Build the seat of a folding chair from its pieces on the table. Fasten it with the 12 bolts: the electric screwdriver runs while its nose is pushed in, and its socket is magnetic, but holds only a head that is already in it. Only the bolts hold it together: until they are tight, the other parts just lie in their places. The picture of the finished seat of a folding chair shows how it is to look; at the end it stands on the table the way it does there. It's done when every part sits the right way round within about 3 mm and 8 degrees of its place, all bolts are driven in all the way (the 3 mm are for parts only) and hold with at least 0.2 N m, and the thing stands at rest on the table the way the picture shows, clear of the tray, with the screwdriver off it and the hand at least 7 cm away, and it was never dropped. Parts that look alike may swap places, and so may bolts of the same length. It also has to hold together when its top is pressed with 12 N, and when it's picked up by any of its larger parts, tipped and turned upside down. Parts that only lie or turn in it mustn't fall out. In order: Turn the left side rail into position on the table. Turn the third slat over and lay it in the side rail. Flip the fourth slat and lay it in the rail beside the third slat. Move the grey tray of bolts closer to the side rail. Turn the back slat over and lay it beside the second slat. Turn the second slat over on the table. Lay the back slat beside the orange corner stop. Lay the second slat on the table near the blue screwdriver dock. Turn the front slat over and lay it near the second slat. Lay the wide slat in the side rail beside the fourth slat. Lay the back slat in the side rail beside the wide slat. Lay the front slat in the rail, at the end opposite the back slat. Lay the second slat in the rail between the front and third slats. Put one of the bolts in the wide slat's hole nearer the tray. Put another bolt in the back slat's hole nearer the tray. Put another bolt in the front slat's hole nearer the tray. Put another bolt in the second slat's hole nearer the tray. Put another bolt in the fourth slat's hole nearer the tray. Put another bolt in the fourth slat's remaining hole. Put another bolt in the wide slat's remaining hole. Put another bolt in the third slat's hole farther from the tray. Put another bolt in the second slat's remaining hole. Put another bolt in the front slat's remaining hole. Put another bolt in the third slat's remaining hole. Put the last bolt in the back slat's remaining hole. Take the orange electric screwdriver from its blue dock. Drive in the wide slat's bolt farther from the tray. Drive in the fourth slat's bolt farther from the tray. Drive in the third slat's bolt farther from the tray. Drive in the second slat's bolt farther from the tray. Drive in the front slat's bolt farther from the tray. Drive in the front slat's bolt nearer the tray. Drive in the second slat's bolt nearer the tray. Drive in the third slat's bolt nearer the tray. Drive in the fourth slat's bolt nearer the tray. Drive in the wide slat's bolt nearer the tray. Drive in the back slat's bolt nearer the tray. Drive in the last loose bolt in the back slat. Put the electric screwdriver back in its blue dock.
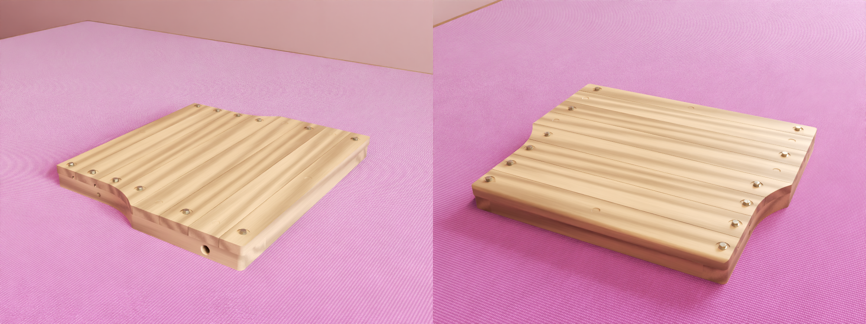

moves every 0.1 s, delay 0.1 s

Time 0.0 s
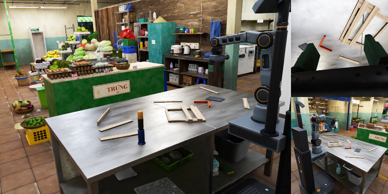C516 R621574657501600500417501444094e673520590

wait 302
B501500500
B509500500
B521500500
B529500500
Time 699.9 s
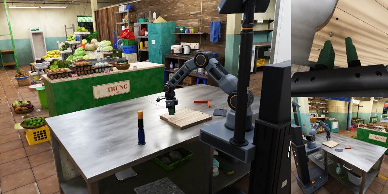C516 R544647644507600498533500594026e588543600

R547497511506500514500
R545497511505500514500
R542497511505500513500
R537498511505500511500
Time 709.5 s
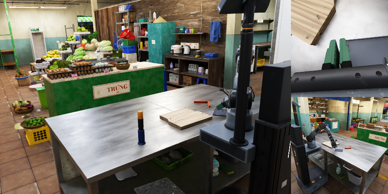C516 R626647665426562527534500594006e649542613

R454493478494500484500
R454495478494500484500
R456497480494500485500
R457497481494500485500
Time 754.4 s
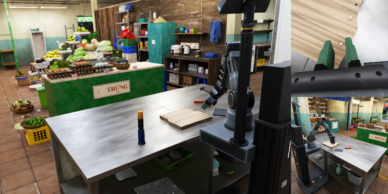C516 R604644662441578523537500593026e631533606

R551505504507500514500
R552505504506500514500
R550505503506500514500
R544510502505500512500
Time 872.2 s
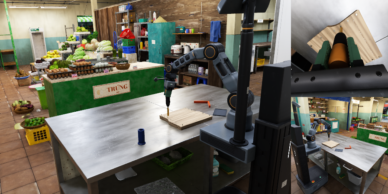C516 R532615647480598497486500599032e597534593

R499503500
R500503499
R500503499
R500503500
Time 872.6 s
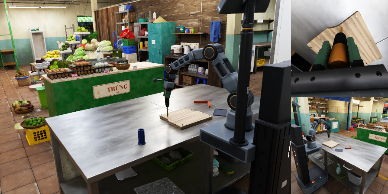C516 R531616647480598497486500599032e597534594

R500503500
R500504500
R500506500
R500507500
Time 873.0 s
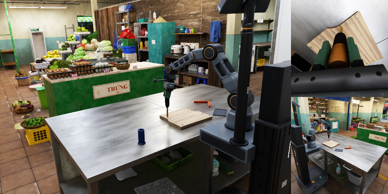C516 R531617647480598497486500599032e596534594

R499507500
R499507500
hold
hold
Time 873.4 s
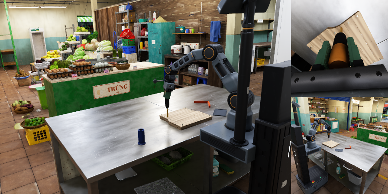C516 R531618647480598497486500599032e596535594

R500507500
hold
hold
hold
R499508500
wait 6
R500505500
R500499500
R500494500
R500492500
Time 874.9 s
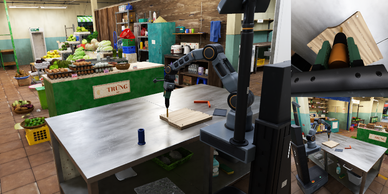C516 R531616647480598497486500599032e596534594

R500492500
R500494500
hold
hold
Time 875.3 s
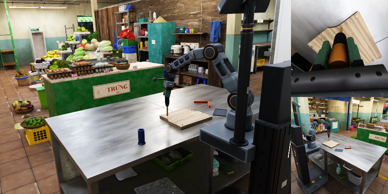C516 R531614647480598497486500599032e597534593

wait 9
R502499500
R506499500
R510499500
R508499500
hold
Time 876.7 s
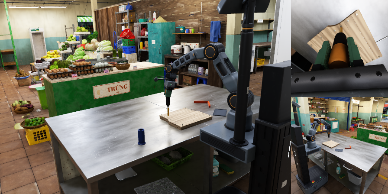C516 R533614647480598497486500599032e598533593

hold
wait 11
R499499500
R496499500
R492500501
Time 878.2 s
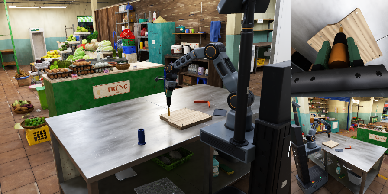C516 R534614647480598497486500599032e599533593

R493501501
R497502500
R500502500
R500503500
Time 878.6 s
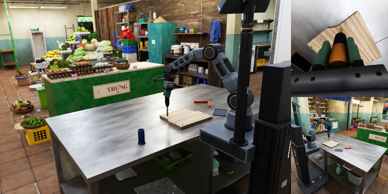C516 R531615647480598497486500599032e597534593

R500504500
R500504499
R500503499
R499505500
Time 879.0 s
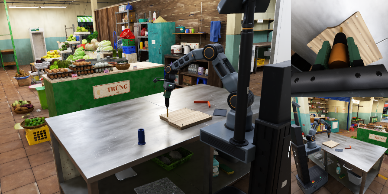C516 R531616647480598497486500599032e597534594

R499506500
R499506500
R499507500
R500507500
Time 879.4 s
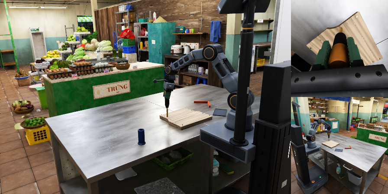C516 R531617647480598497486500599032e596535594

R500507499
hold
hold
R498507501
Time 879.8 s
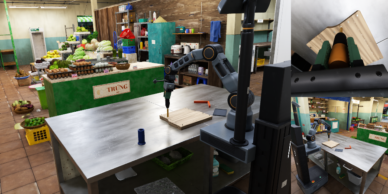C516 R532618647481598496486501599032e596535594

hold
hold
R499505500
hold
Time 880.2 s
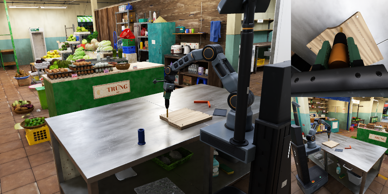C516 R531618647480598497486501599032e596535594

hold
hold
hold
hold
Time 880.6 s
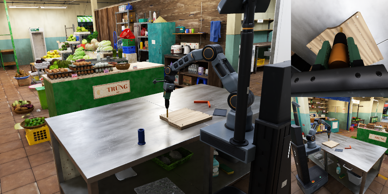C516 R531618647481598497486500599032e596535594

hold
hold
R499505500
hold
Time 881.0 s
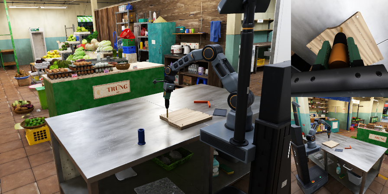C516 R531618647481598497486500599032e596535594

R500505500
hold
hold
R500505500
